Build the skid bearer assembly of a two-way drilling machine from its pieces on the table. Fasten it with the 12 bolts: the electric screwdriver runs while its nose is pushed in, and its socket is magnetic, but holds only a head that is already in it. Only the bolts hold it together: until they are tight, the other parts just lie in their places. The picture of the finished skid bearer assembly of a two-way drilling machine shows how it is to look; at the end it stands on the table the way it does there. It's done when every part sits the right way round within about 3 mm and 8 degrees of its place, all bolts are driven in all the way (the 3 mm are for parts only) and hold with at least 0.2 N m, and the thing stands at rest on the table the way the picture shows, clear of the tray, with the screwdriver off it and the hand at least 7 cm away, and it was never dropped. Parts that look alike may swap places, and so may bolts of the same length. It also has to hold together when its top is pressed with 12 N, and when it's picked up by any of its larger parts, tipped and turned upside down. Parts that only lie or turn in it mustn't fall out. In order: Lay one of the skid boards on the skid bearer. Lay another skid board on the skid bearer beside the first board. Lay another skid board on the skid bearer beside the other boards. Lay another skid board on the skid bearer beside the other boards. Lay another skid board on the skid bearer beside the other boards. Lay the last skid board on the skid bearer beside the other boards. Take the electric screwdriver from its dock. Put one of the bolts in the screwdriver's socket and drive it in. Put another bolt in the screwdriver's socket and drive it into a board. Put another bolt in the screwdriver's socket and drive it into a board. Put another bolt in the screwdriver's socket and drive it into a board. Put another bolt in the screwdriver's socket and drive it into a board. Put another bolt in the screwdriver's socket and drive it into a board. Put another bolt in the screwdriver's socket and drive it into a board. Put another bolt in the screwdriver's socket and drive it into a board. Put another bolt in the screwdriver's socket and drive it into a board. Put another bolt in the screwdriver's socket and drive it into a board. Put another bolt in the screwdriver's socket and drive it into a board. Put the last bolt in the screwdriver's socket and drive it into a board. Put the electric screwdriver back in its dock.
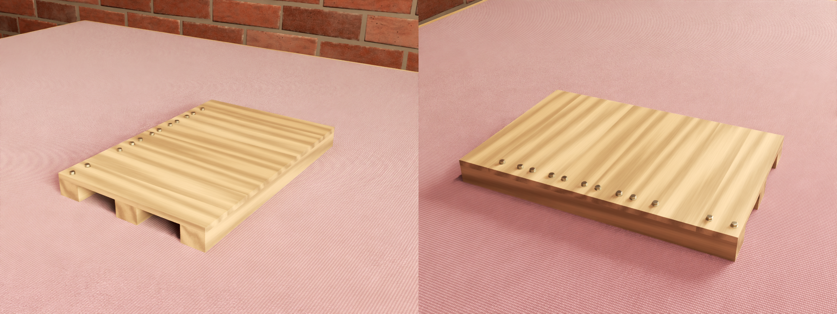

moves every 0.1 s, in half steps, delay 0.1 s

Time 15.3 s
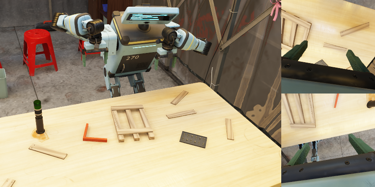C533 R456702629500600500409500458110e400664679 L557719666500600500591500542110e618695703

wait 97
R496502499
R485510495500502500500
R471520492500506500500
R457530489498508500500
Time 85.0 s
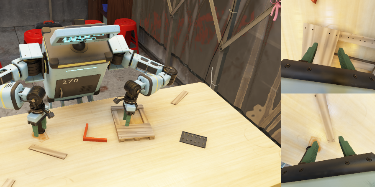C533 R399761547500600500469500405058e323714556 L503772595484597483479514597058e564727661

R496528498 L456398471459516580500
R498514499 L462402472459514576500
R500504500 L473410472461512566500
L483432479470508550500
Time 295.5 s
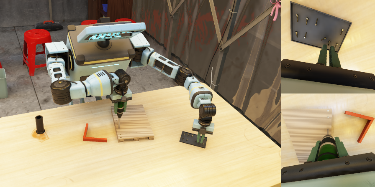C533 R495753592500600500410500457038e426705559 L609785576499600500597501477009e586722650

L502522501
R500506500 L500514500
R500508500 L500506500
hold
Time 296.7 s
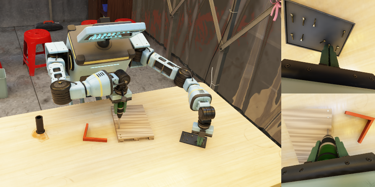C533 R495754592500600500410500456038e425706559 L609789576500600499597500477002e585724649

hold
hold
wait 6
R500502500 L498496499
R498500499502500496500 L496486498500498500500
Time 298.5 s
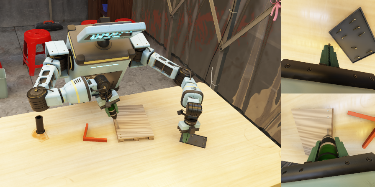C533 R486755588531594514415534460038e399716556 L585781572494600497590507543002e586724651

R496492498 L445500490497456521500
R500488500 L466496493497472516500
L484498497498486510500
hold
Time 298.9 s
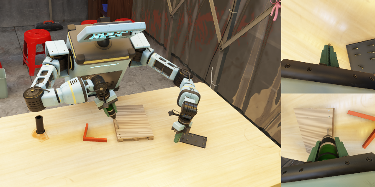C533 R485754587533593516416537460038e394717556 L574781569482598492572519567002e586727651

hold
hold
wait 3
R500498500501500498500
hold
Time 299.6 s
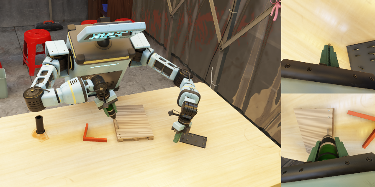C533 R485754587534593516416537461038e394717556 L574781569481598491572520567002e586727651

hold
hold
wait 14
L492500498498494504500
L480500495499486511500
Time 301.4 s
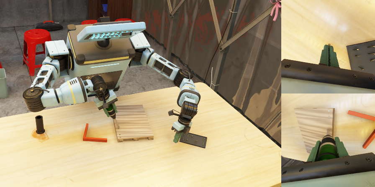C533 R485754587534593516416538461038e394717556 L574781569481598491571520567002e586727651

R501494498 L460498492502472521500
R502486496 L435494488502456534500e502516505
R510478487 L413490484505444546500
R523474478 L401488481511434558500
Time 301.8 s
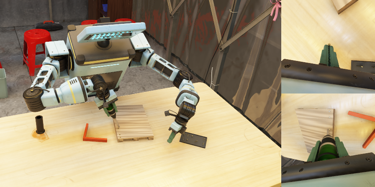C533 R486752587534593516416538461038e394717556 L563780567465593486547530583002e586729652

R538470460e530476496 L391486478515432567500
R550470444 L387490478522434572500
R558472432498502499500 L395488480525442569500
R560476427 L410488480526452563500e482542509
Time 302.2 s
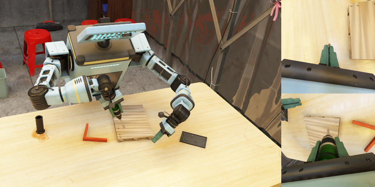C533 R495746577534593517416537461038e401713556 L539777563435571472486525596002e584739655

R561478425 L431490483523464550500
R561478425 L452494489515476534500
R553482434 L471496495509488519500
R541490449 L489498499503496508500
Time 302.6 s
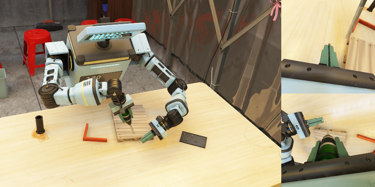C533 R509741559534593516416537461038e416709557 L526775560422551464458500591002e580747656

R527498466
R516502481 L502500501500500500500
R506502492
hold
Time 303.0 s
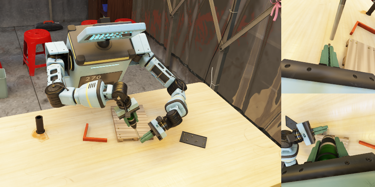C533 R513742554534593516416537461038e421709558 L525775560422550464458500591002e580747656

hold
hold
hold
hold
R500498500
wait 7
R502500501
R505506504
R505510504
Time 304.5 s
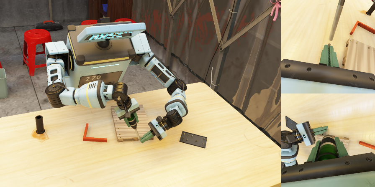C533 R514742554534593515416537461038e421709558 L525775560422550464458500591002e580747656

R504508502
R504506502
R502504501e500496500
R501504503
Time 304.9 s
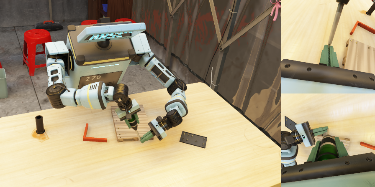C533 R515744555534593515416537461038e421710558 L525775560422550464458500591002e580747656

hold
hold
R502496501
hold
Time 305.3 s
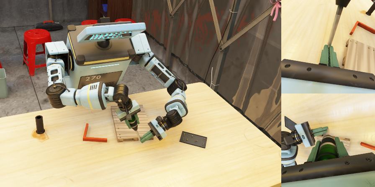C533 R515745555534593515416537461038e421710558 L525775560422550464458500591002e580747656

R501496498
R499498497 L500500500
R496500498
R496500500495486497500
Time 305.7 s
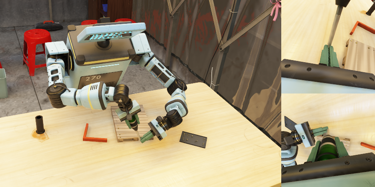C533 R515745555534593516416538461038e421710558 L525775560422550464458500591002e580747656

R499500502480450491500
R501500503468418488500
R502500501465408486500e504498500
R502500501466406484500
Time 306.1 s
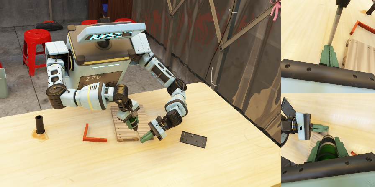C533 R515745555534593515451531419038e422711558 L526775560422551464458500591002e580747656

R500500500466406484500
R499498502471420487500
R499500502484456492500
hold
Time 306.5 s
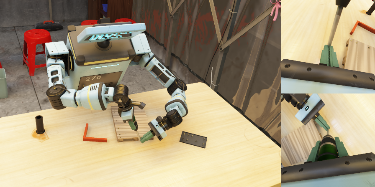C533 R515745555534593515502516401038e422712558 L526775560422551464458500591002e580747656

hold
hold
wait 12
L500500500500500500515
hold
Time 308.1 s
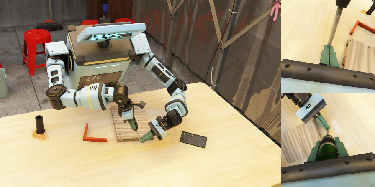C533 R515745555534593515504515401038e422712558 L525775560422551464458500591002e580747656

hold
hold
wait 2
R500496500 L502500501
R497490501499502502500 L507498503498500499500
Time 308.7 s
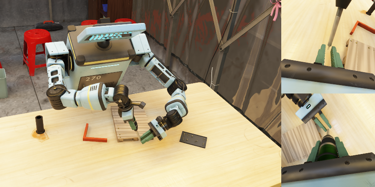C533 R515745555534593515504515401038e422712558 L525775560422551464458500591017e580747656

R493486506501506503500 L516496508496504494500
R484486519503516508500e490482498 L530494512491512481500
R477488536505528513500 L542496515486520467500
R470490555507540519500 L553504518480532453500
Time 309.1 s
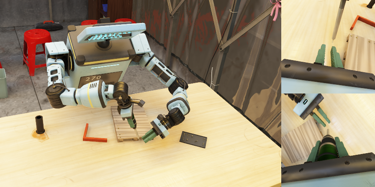C533 R512743559531594513491516402038e420709558 L532774562426559466466511593017e582744657

R466496568508552521500 L561510521476544443500
R465500576506558525500 L566510519477554436500
R462504582505562527500e508476502 L568510520480560433493
R461504583504564524500 L570508519484564435500e507450481
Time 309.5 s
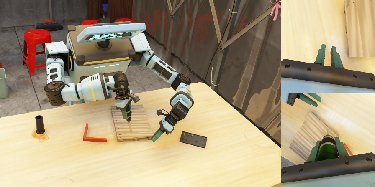C533 R505743573519598508454516413038e420707557 L544776566445580477507532594017e585737655

R460504581501564522500 L574506521489568438500
R465504576499560522500 L577502520496572441500
R471514568498552519500 L574508521503572446500
R479512550499540513500 L568502516505568456500
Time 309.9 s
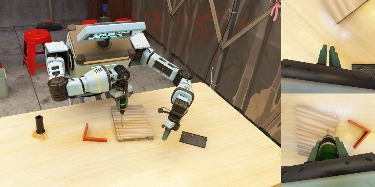C533 R497745592504600501416504446038e425701559 L562778571482598493571518568009e585726651

R485514533498528508500 L553502514507556466500
R491512515 L536502508506540478500
R497508505499504502500 L522502506503526488500
L510500502503512495500
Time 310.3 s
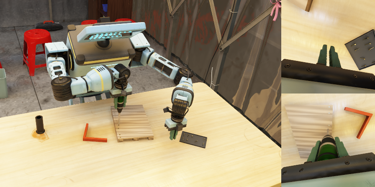C533 R494748596500600500410500457038e427701560 L570778573498600499590502543009e585724649

hold
R500498500
hold
hold
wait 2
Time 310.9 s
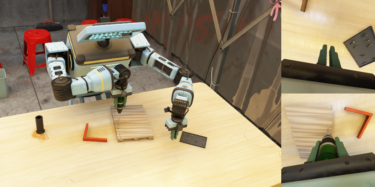C533 R495748596500600500409500458038e427701560 L571778573500600500591500541009e585723649

hold
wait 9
R497500505
R492502512
R490502511
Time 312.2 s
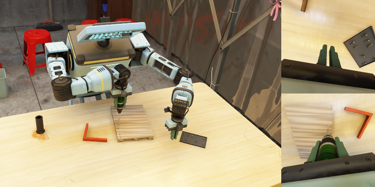C533 R494748596500600500409500458038e427701560 L571778573500600500591500541009e585723649

R495502506
R499502502
R500504500
R500504500
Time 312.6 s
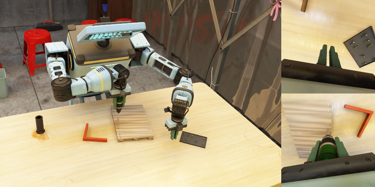C533 R493749598500600500409500458038e427702560 L571778573500600500591500541009e585723649

R500502500
R500500500
hold
hold
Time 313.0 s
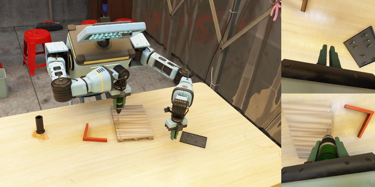C533 R493750598500600500409500458038e427702560 L571778573500600500591500541009e585723649

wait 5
R500500500 L505500503500506500500
R500504500 L514500504500518500500e506492505
R502506501 L530500507500536500500
R502504501 L544500509500554500500
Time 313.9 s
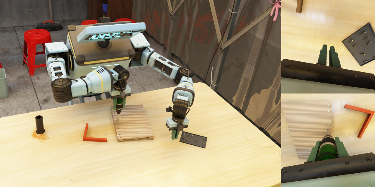C533 R493751598500600500409500458038e427703559 L574778574500600500596500527009e586722650

R500504500 L558502513500570500500
R499506502 L568504516500582500500
R499506502 L571504518500588500500e512490521
R500510500 L571504518500590500500
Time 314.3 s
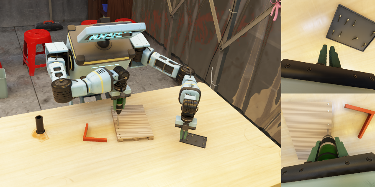C533 R493752598500600499409500458038e427704559 L588779577500600500595501469009e589721654

R500510500 L569502517500588500500
L561504515500578500500
R500508500 L550502512498564499500
L533500509498544499500
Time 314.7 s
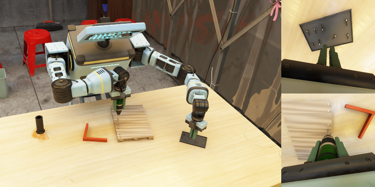C533 R493753598500600499409500458038e427704559 L600779580499600500567501425009e590720656

L520500505500526500500
R499506502
hold
L500500500
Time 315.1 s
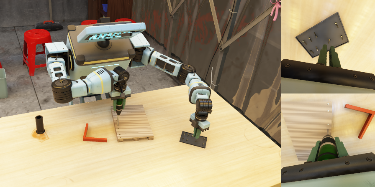C533 R493753598500600499409500458038e427704559 L604779581499600500553500415009e590720657

hold
hold
hold
hold
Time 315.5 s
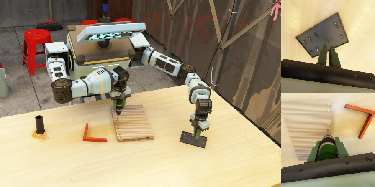C533 R493753598500600499409500458038e427704559 L604779581499600500553500415009e590720657

hold
hold
hold
hold
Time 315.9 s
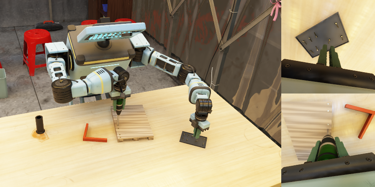C533 R493753598500600499409500458038e427704559 L604779581499600500553500415009e590720657

hold
hold
hold
hold
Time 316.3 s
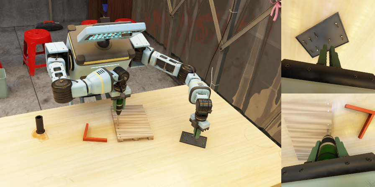C533 R493753598500600499409500458038e427704559 L604779581499600500553500416009e590720657

hold
hold
hold
hold
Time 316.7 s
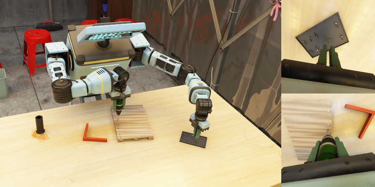C533 R493753598500600499409500458038e427704559 L604779581499600500553500416009e590720657

hold
hold
hold
hold
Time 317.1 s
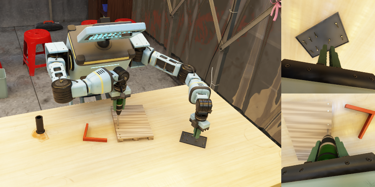C533 R493753598500600499409500458038e427704559 L604779581499600500553500416009e590720657

hold
hold
hold
hold
